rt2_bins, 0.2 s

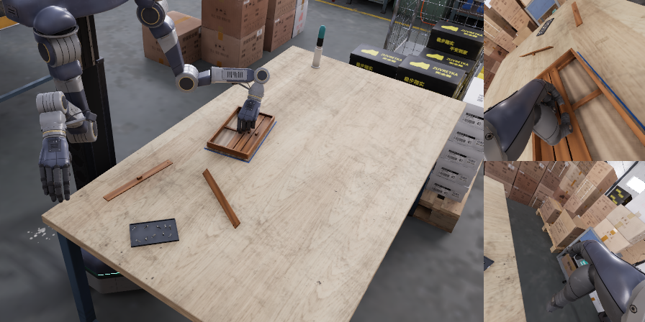R 347 -464 222, 18 -17 -97, 72 -65 24, 96, tips 15 -12 123, 21 106 124, 4 106 125, -13 107 122, -28 104 102. L 439 331 17, 0 -2 -100, -18 98 -1, 5, tips 17 -33 106, 18 -62 108, 6 -44 66, -10 -41 59, -21 -41 53. Base. Camera 1233 -1037 1115, -39 68 -62, 84 54 7

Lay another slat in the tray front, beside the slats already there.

0 128 128 128 128 128 128 0 128 128 128 128 128 128 128 128 128 128 128 128 128 128 128 129 128 127 129 128 128 253 128 128 128 128 128 128 128 128 128 128 128 128 128 128 128 128 128 128
